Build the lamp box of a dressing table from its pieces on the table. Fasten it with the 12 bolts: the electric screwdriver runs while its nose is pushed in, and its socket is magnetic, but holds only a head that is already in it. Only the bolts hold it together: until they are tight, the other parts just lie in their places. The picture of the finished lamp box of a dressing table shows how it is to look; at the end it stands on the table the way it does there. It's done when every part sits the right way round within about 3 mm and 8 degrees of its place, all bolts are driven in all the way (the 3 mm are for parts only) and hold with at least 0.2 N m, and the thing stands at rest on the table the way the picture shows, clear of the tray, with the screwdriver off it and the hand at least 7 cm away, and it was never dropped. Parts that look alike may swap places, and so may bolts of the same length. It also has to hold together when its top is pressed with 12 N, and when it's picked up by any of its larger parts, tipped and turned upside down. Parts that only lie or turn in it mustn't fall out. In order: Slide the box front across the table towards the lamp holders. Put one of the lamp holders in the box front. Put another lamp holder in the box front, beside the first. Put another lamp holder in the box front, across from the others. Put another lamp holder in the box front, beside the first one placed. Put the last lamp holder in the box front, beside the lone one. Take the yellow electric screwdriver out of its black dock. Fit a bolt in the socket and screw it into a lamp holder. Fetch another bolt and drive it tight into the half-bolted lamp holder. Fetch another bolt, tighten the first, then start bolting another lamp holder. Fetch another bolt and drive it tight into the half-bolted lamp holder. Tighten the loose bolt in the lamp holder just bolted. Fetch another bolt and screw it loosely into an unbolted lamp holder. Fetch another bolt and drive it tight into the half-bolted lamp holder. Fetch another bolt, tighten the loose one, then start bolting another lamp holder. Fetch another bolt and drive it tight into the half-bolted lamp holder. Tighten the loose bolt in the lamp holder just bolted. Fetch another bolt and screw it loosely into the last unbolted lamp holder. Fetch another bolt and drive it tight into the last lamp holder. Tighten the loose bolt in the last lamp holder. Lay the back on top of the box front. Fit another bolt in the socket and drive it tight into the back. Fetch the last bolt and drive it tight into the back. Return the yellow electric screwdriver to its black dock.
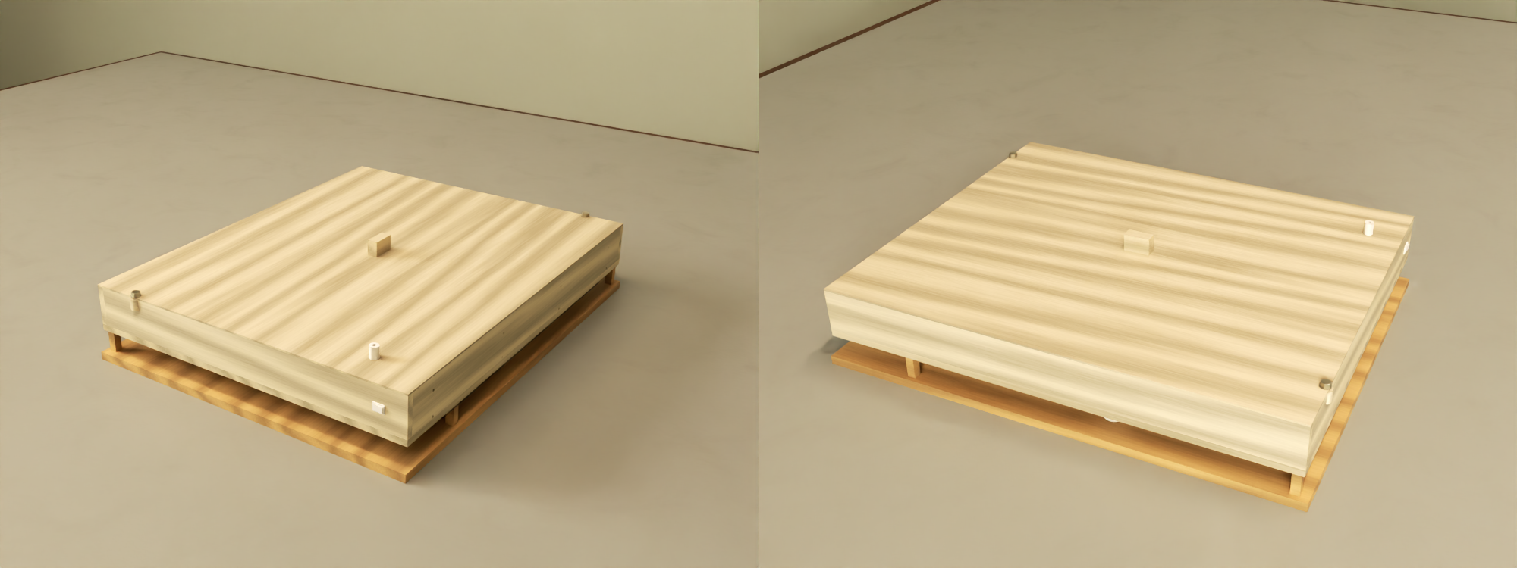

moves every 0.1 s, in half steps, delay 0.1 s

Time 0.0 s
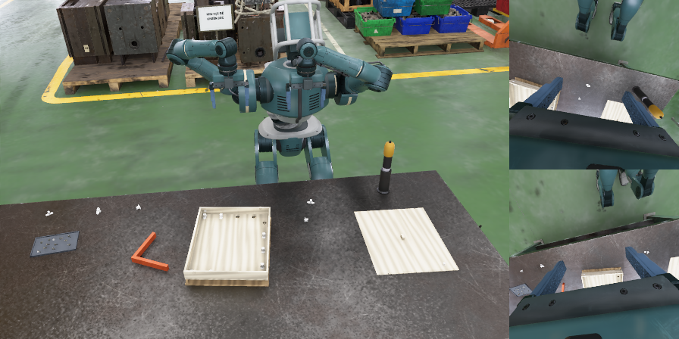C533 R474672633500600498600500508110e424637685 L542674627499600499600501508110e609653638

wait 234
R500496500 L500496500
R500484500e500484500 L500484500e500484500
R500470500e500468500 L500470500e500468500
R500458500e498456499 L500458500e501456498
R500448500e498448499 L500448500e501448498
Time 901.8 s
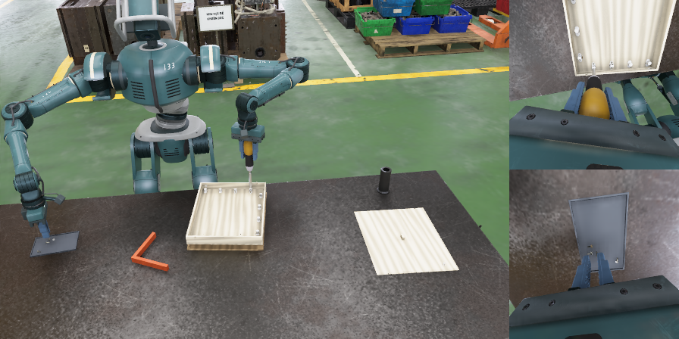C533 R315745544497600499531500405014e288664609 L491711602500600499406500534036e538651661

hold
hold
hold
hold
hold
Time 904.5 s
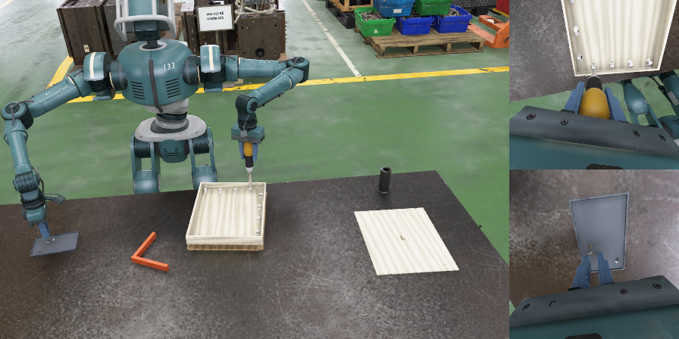C533 R315745545497600499531500405014e288664609 L491712602500600499406500535036e538651662

hold
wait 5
L502500501
L502498501
L503498499
hold
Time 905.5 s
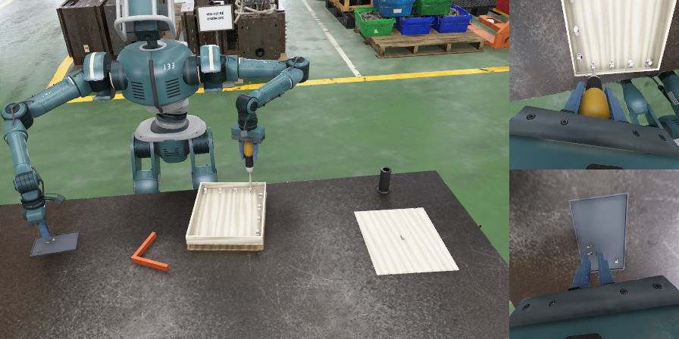C533 R315745544497600499531500405014e288664609 L491712602499600499406500535036e538651662

L502498501
L499498502
L498498504
hold
L496498503
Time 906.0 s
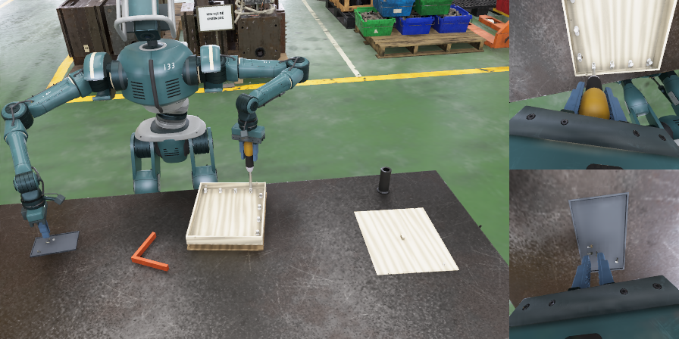C533 R315745544497600499531500405014e288664609 L491712603500600498406500535036e538651662

L497498501
L498498499
L499498497
L501498498
L503500499
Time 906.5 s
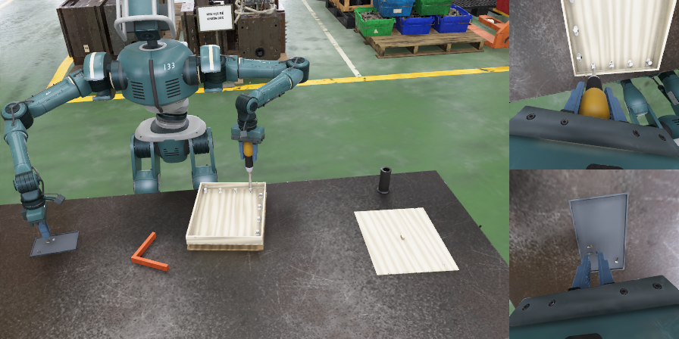C533 R315745544497600499531500405014e288664609 L491712602500600499406500535036e538651661

L504500502
hold
L499500502
hold
L496500503
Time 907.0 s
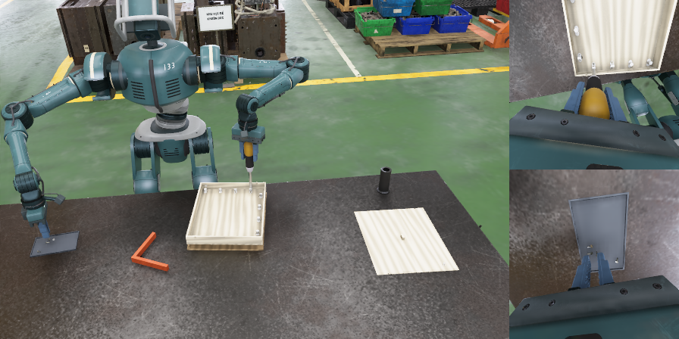C533 R315745544497600499531500405014e288664609 L491712602500600498406500535036e538651662

L497500501
hold
hold
L500500500
hold
L499500502
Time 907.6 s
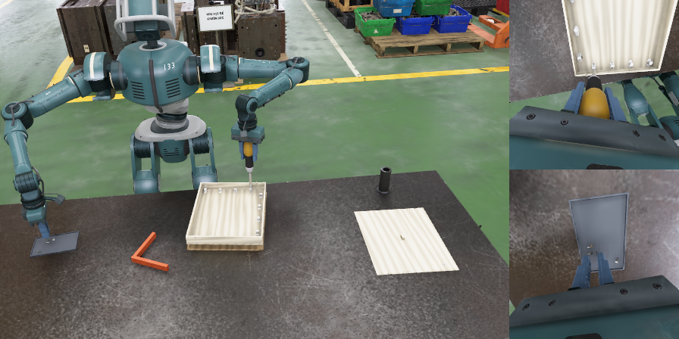C533 R315745544497600499531500405014e288664609 L491712602500600499406501535036e538651661

hold
hold
hold
hold
hold
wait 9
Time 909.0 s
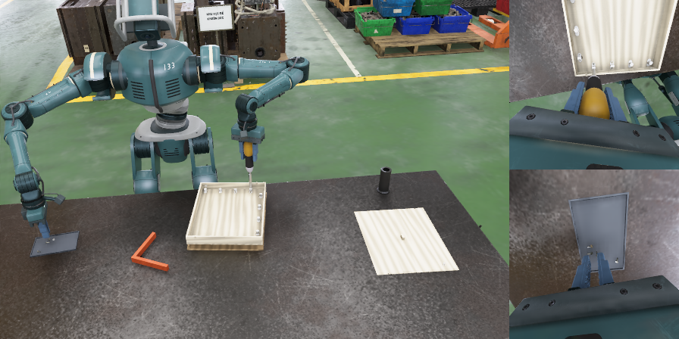C533 R315745544497600499531500405014e288664609 L491712602500600498406501535036e538651662

hold
hold
hold
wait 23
R505508503 L499502502
R512518508500502500500 L499504502
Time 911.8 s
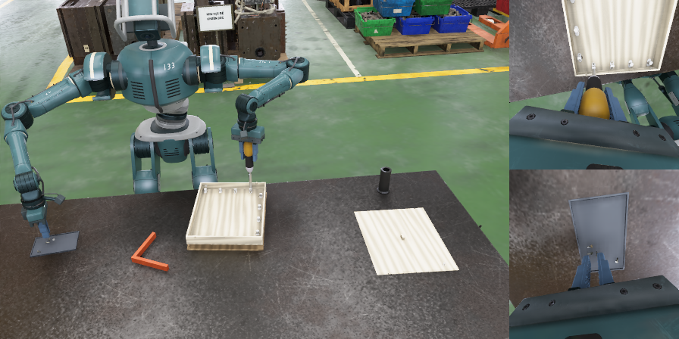C533 R315745544497600499531500405014e288664609 L491712602500600498406501535036e538651662

R515528510500504500500 L500506500
R512532511500504500500 L500510500
R509528509 L500512500
R505520503 L500512500
hold
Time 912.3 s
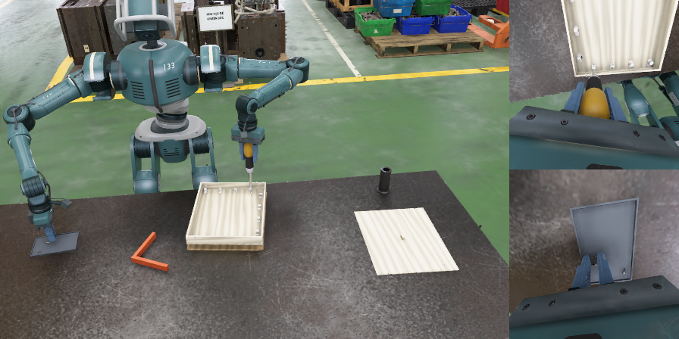C533 R318751547497600499529500404014e289666609 L491713602500600498406501535036e538651661

R500504500 L500510500
R500504500500500500493
hold
hold
hold
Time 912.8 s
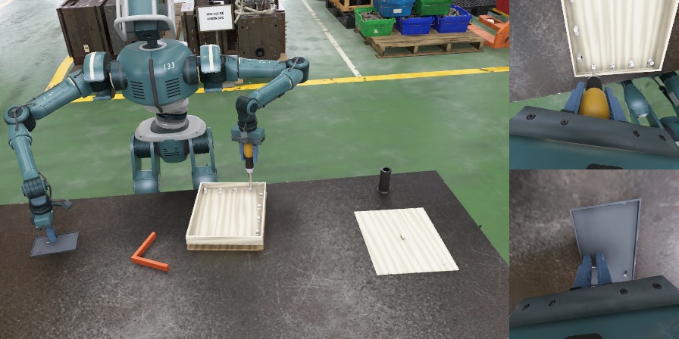C533 R318752547497600499529500404011e289667609 L491713602500600498406501535036e538652661

hold
hold
hold
hold
hold
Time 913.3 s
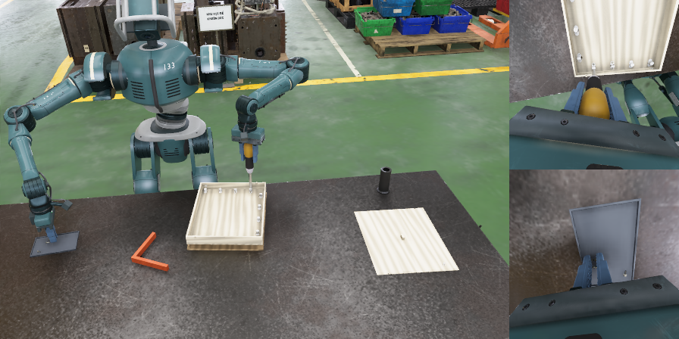C533 R318752547497600499529500404011e289667609 L491713602500600498406501535036e538652661

hold
hold
hold
hold
hold
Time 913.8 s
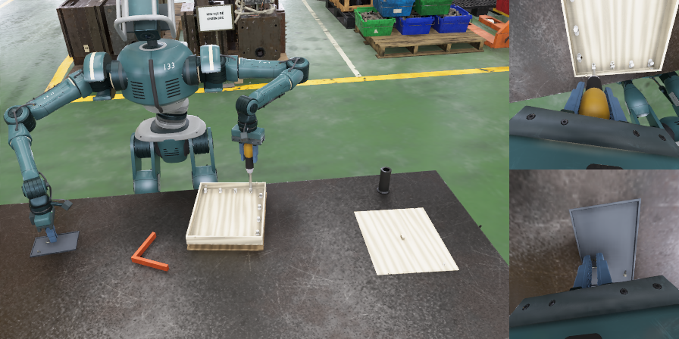C533 R318752547497600499529500404011e289667609 L491714602500600498406501535036e538652661

hold
hold
hold
hold
hold
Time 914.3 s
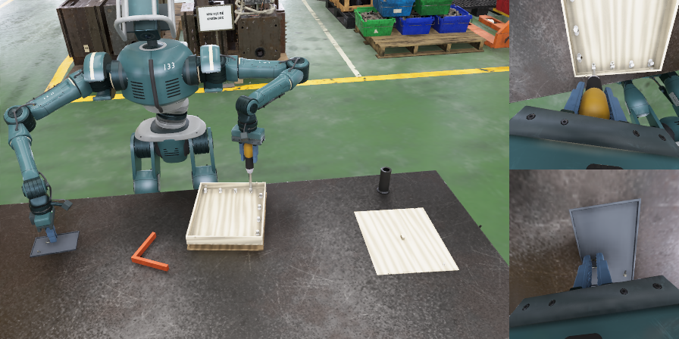C533 R318752547497600499529500404011e289667609 L491714602500600498406501535036e538652661

hold
hold
hold
hold
hold
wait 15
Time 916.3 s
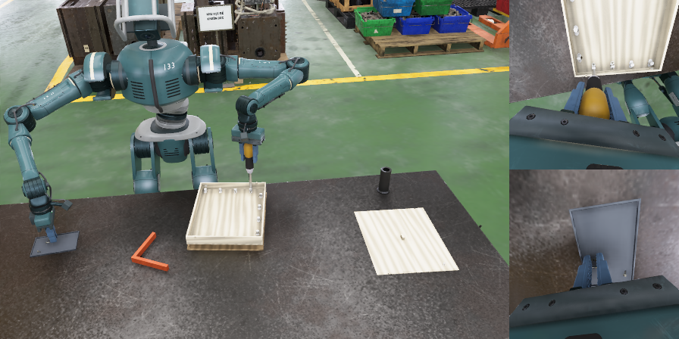C533 R318752547497600499529500404011e289667609 L491714602500600498406501535036e538652661

R501498498
R503490499
R513484496
R525488491
R528500490
R519512494
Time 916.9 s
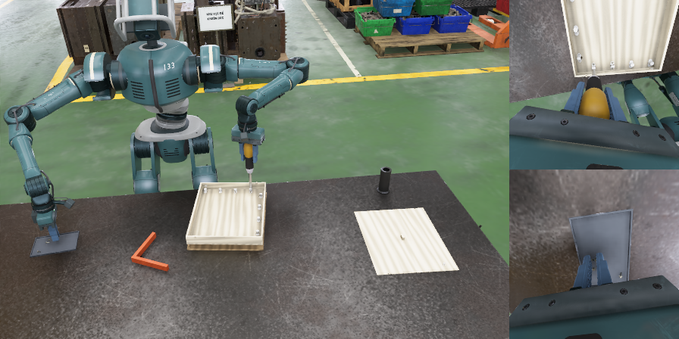C533 R322750546497600499529500404011e290666608 L491714602500600499406501535036e538652661

R510514498
R503510499
R500504500
R499502502500500500515
R499500502500500500505
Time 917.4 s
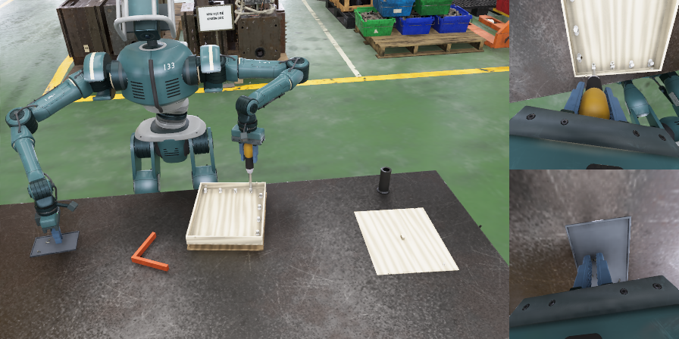C533 R324752545497600499529500404011e292668606 L491714602500600499406501535036e538652661

hold
R500494500500504500500
R501484498500510500500
R500480500500530500500
R499484502500558500500
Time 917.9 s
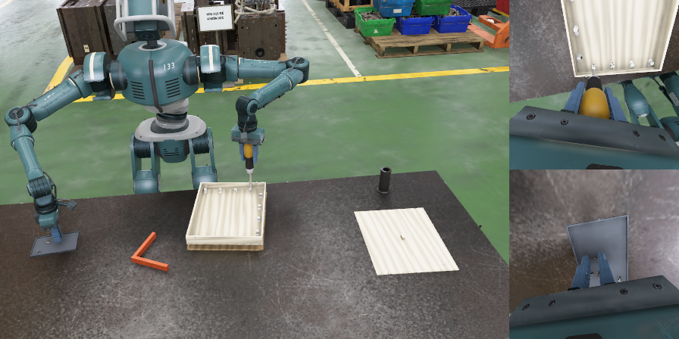C533 R324750545497600499523500403016e291667606 L491714602500600499406501535036e538652661

R499488502500580500500
R501490503500588500500
R500492504500590500500
R497492505500590500500
R495490504500590500500e494492503
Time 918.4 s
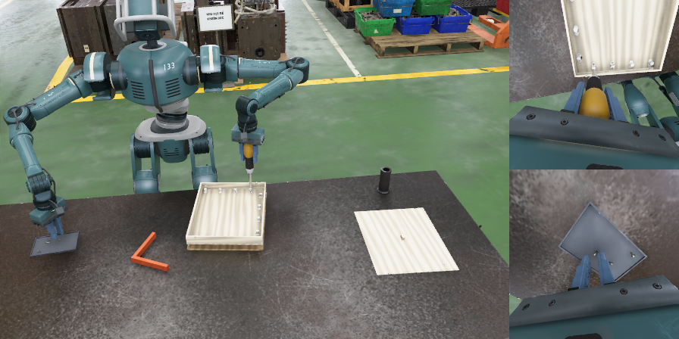C533 R324747546497600501449500414016e290667608 L491714602500600499406501535036e538652661

R495490506500590500500
R497490505500580500500
R498494504500564500500
R500498500500540500500
R500500500500516500500
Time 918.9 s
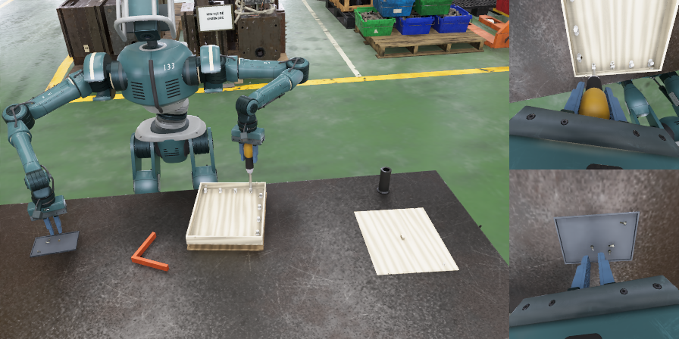C533 R323745547499600502405500468016e288666609 L491714602500600499406501535036e538652661

R500500500500504500500
hold
hold
hold
hold
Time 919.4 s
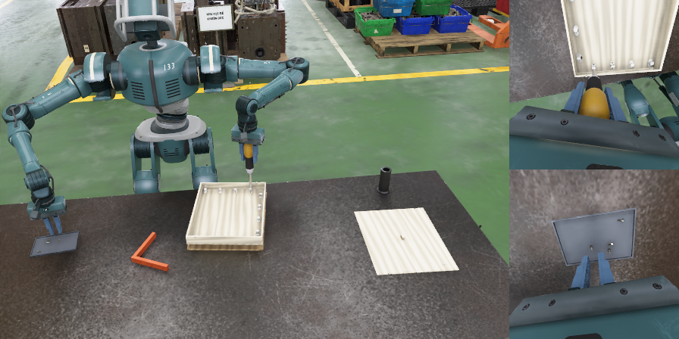C533 R323745547499600502404500471016e288666609 L491714602500600499406501535036e538652661

hold
hold
hold
hold
hold
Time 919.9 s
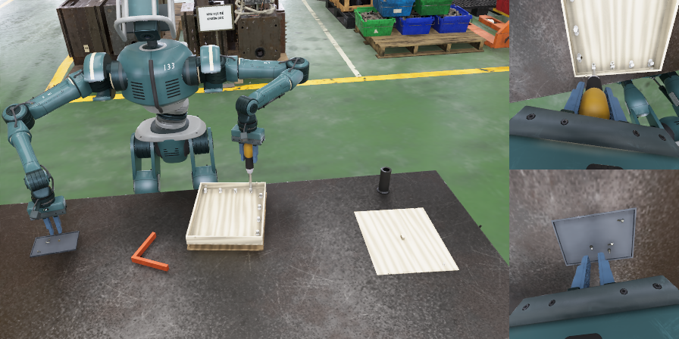C533 R323745547499600502404500471016e288666609 L491714602500600499406501535036e538652661

hold
hold
hold
hold
hold
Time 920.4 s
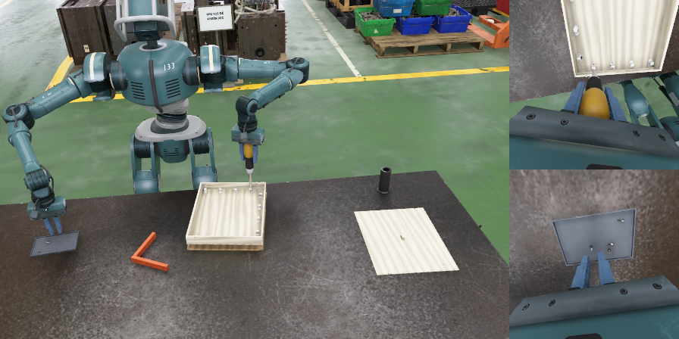C533 R323745547499600502404500471016e288666609 L491714602500600499406501535036e538652661

hold
hold
hold
hold
hold
